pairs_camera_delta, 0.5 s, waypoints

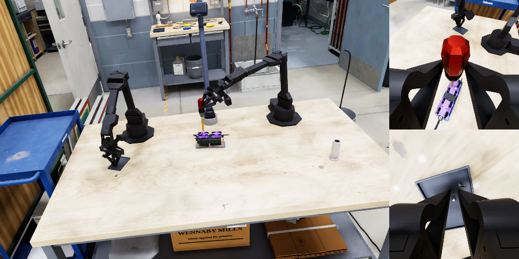R -436 189 1663, 9 85 52, -85 -21 48, 12. L 41 -128 1625, -73 68 10, -32 -47 82, 30. Camera 1003, -9 -85 -52

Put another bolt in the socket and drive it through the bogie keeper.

R: position x=+0 y=+0 z=+0 rotation rx=-0.3 ry=+0.0 rz=+0.1 grip=-11 | L: position x=+0 y=+0 z=+0 grip=-10
